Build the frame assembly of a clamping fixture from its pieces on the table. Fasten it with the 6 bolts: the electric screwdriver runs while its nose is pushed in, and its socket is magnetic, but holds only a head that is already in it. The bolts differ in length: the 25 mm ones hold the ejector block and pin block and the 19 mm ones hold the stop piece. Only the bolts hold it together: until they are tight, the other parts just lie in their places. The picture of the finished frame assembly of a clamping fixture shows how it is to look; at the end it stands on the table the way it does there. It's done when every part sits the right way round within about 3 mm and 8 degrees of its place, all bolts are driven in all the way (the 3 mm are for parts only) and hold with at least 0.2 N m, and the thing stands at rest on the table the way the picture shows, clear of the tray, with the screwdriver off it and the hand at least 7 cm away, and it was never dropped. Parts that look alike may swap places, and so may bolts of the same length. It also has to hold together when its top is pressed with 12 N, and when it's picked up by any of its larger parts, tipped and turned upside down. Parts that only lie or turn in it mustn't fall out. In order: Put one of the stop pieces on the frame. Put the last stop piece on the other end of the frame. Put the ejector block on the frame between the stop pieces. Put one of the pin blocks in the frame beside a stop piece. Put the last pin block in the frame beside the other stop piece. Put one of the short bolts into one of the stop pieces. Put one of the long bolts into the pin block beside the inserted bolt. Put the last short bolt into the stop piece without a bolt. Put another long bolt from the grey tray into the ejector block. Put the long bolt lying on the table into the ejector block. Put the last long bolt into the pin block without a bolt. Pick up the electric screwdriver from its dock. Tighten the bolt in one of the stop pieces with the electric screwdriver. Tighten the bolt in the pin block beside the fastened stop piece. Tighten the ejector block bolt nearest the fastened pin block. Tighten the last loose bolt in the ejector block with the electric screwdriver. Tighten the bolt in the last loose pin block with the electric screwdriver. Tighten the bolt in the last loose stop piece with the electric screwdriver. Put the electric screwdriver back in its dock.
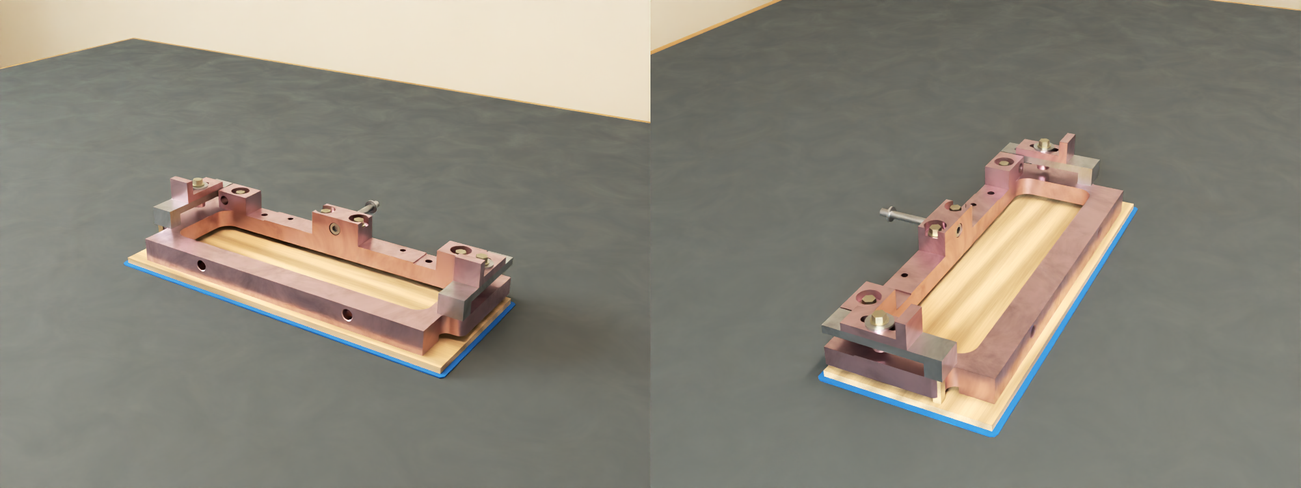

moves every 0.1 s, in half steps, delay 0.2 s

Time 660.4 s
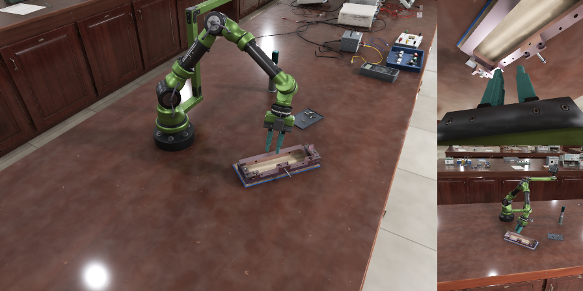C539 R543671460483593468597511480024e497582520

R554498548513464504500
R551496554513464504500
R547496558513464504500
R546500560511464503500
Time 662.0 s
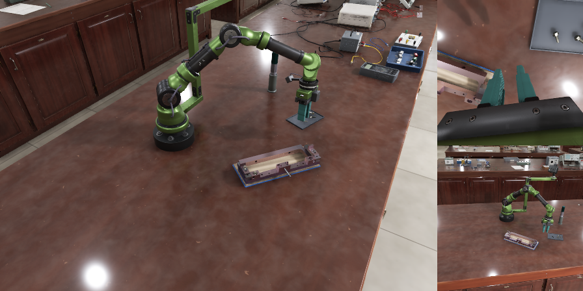C539 R582676517500600492556506582024e509594524

R518526574507468496500
R513532559506474497500
R507534539504482498500
R502528521501490499500
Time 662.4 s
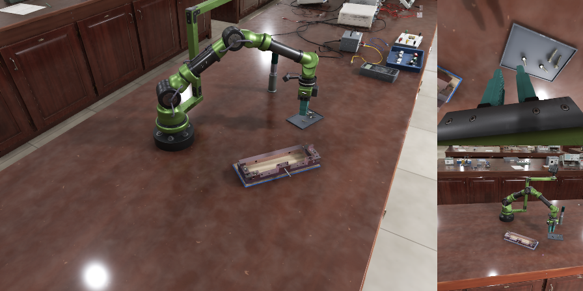C539 R586681534504600497534501594024e511599528

R499518510
R500508503
R500502500
hold
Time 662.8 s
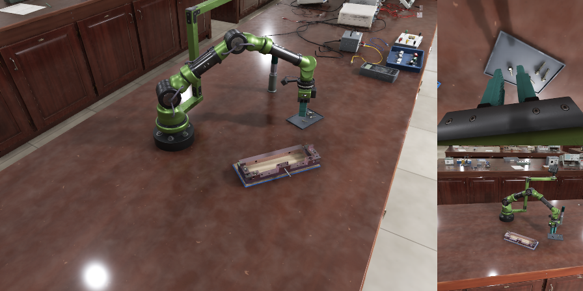C539 R587687539505600499528500596024e512600529

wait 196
R500502500500500500492
R500504500
R499510499
R499518499
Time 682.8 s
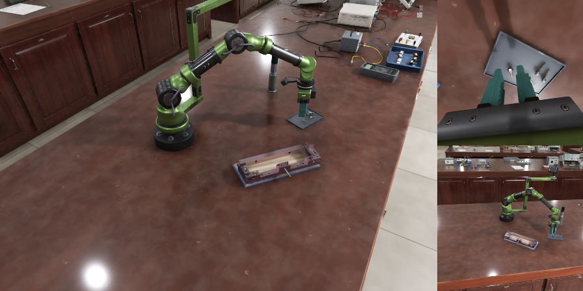C539 R587687539505600499528500596024e512600529

R499524499
R499526499
R500526497
R500520497
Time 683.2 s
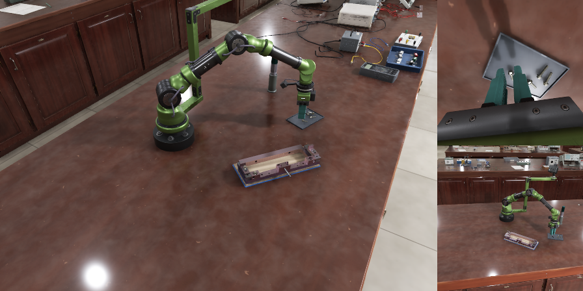C539 R586691538505600499528500596016e513602529

R500514500
R501512501
R501510501
R500504500
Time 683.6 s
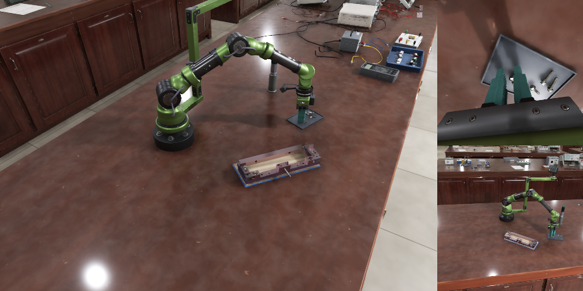C539 R586695538505600499528500596016e514604529

hold
hold
R500502500500500500483
hold
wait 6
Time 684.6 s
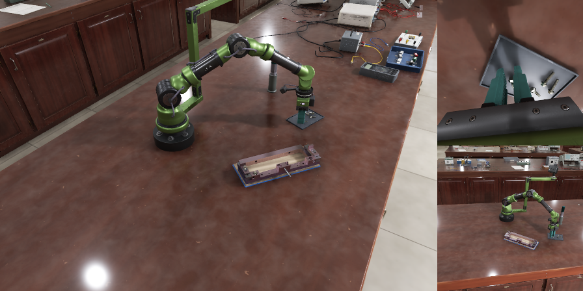C539 R587696538505600499528500596016e514604529

hold
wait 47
R500496500
R499486499
R501468496503502500500
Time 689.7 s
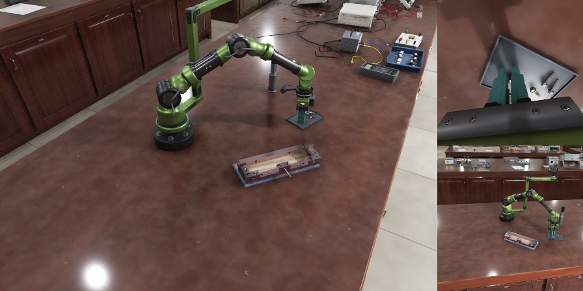C539 R587696538505600499528500596011e514604529

R501448490506508497500
R505436483511514497500
R506440473518522495500
R508452466522526494500
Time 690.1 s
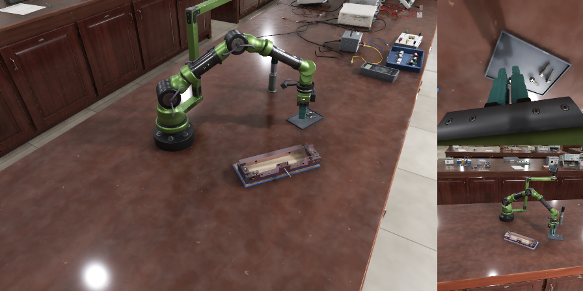C539 R587686536507600503533495594011e512598526

R506462464522528494500
R505470463524528495500
R506476462525528496500
R507480463525528499500
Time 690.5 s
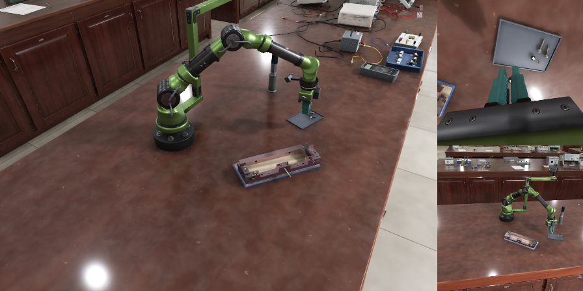C539 R588677528513598518551478583011e508592517

R506482464525528499500
R505484466525528499500e493494469
R505486466527526501500
R502488466527526503500
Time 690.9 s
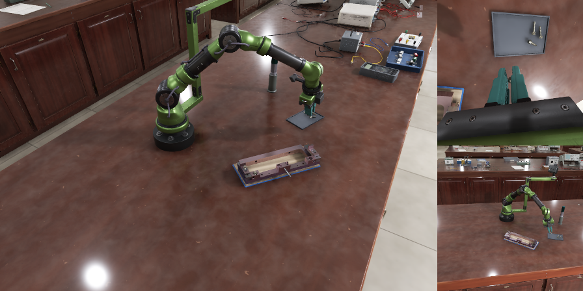C539 R590673520519592533567463565011e507590509

R499488463527526503500
R496488463527526503500
R497490462528524505500
R496492463530522506500
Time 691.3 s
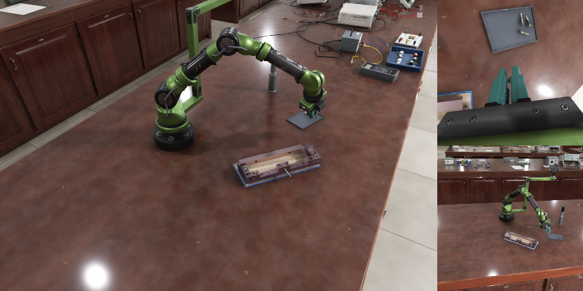C539 R590670513524586545577455545011e506590503

R496494463529522508500
R496494463529522508500
R496496463530522509500
R496498463530520509500
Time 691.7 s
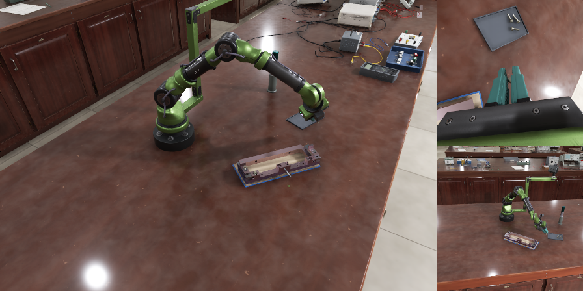C539 R589668506529576558585452521011e505591495

R496498463530520509500
R496498463530520512500
R497498462532518513500
R497500462532516513500
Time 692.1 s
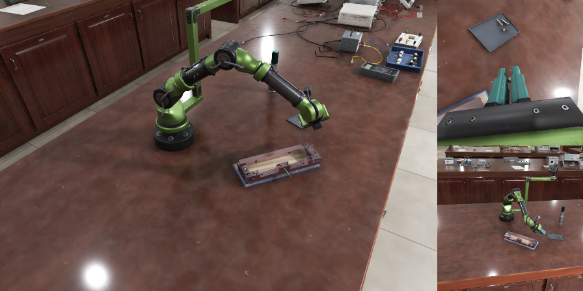C539 R588668496535562570590457493011e505596485

R496500463532516513500
R493500463532514513500
R493502463532514513500
R495506462532512513500
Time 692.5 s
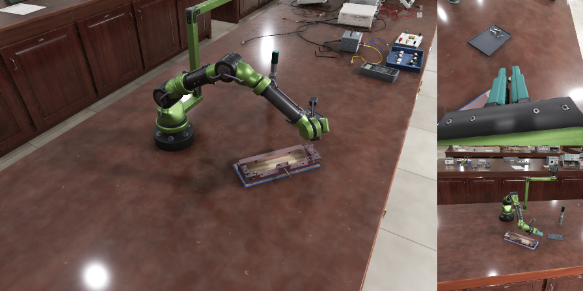C539 R587668488538548579592471474011e506603477

R495508462532512516500
R492508465532510516500
R491510469529508513500
R491514475524506512500
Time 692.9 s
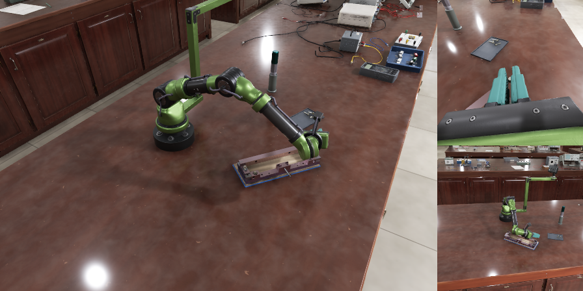C539 R586669480541533585591489461011e506612469

R494520483519504509500
R495524490511502505500
R498524496
R500516500
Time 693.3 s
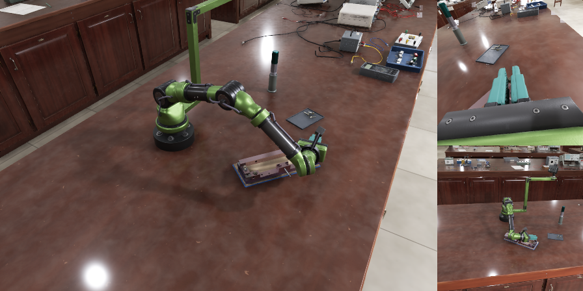C539 R584672476541524588590501457011e506618465

R500508500
hold
hold
hold
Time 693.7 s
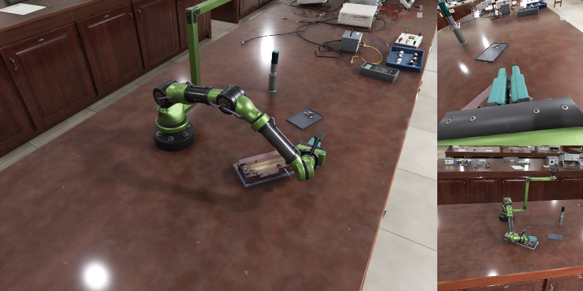C539 R584675476541523588590501457011e506621464

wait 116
R500502500
R500506500
R500506500
R501506499
R501504499
R500504500
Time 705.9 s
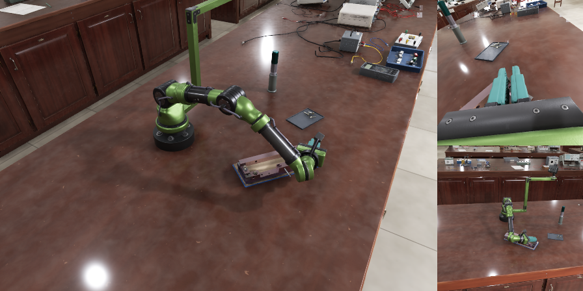C539 R584676476541523588590501457011e506622464

hold
R500504500
hold
R500502500
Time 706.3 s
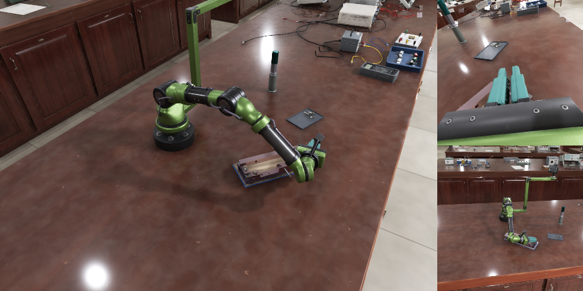C539 R584677476541523588590501457011e507623464

hold
R500502500
hold
R500502500
R500502500
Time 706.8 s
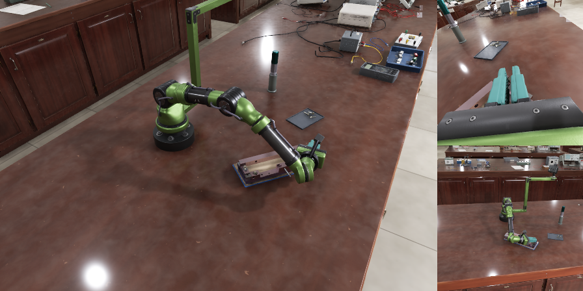C539 R584678476541523588590501457011e507623464

hold
R500502500
R500504500
R500504500
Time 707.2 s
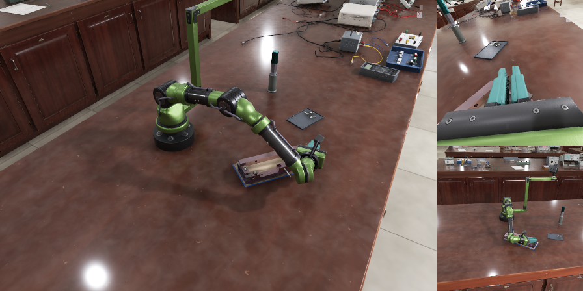C539 R584678476541523588590501457011e507623464

R500504500
R500506500
R500506500
hold
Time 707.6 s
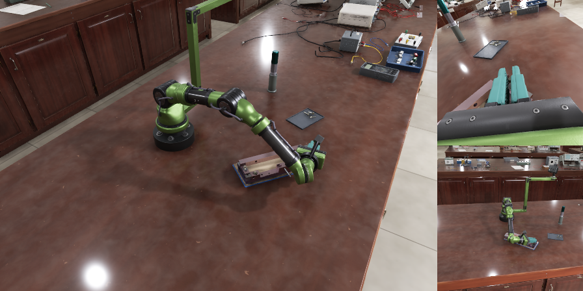C539 R584679476541523588590501457011e507624464

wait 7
R500500500500500500515
R500500500500500500506
hold
hold
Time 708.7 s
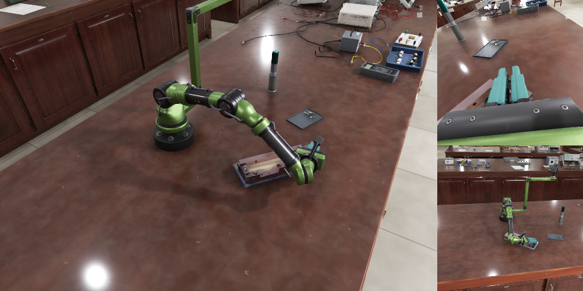C539 R584679476541523588590501457011e507624464

hold
hold
hold
hold
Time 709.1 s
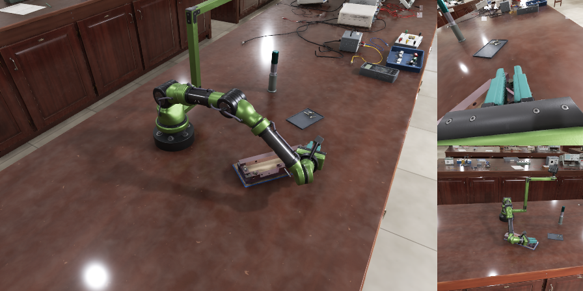C539 R584679476541523588590501457017e507624464

hold
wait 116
R500492500
R500480500500500500513
R504464507493500499500
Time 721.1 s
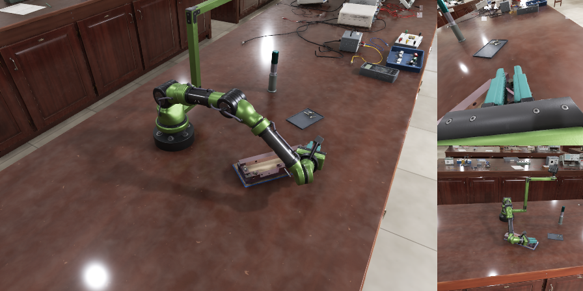C539 R584679476541523588590501457017e507624464

R510452515487500496500
R516456526477498492500
R522470535469496490500
R524480542467494488500
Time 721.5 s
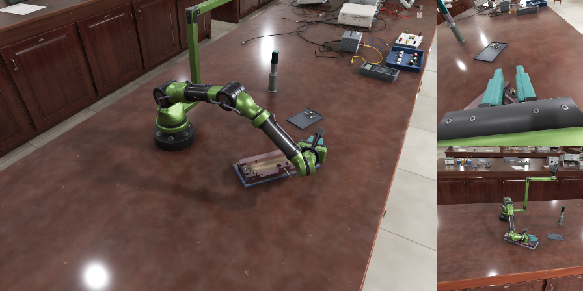C539 R586671478542528586590497457029e506614468

R522484543466492490500
R520490543464492488500
R518496542464490488500
R518498542464490491500
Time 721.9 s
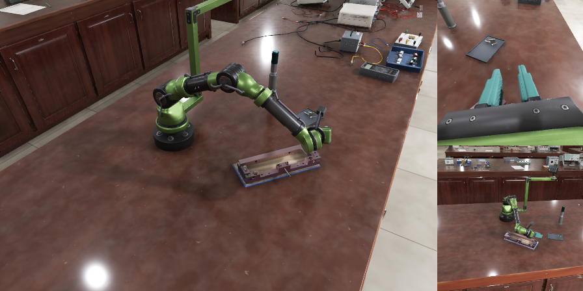C539 R591667487541546579591479465030e507604478

R520496546464490491500
R520496549464488491500
R518496548464488491500
R518498548466488492500
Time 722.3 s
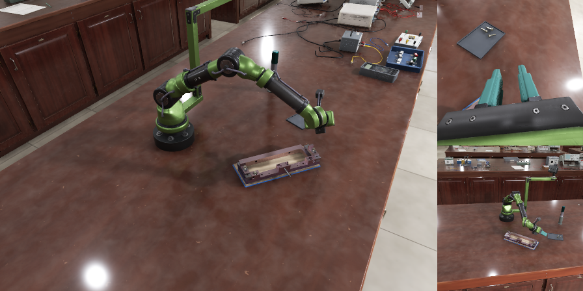C539 R594666495540561569591466478030e507599485

R517502549466486495500
R517504549466484495500
R516504548466484495500
R513504548466484495500
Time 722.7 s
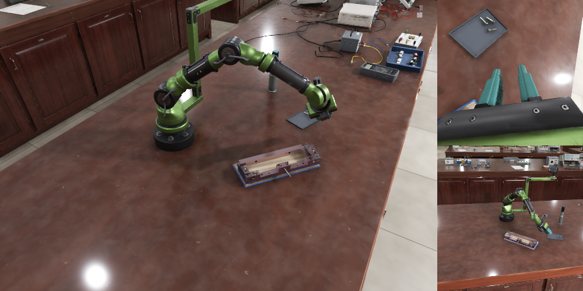C539 R598666506537575555591458497030e508594496

R510504551465484497500
R509506552466482498500
R509508552467482500500
R508512549466482501500
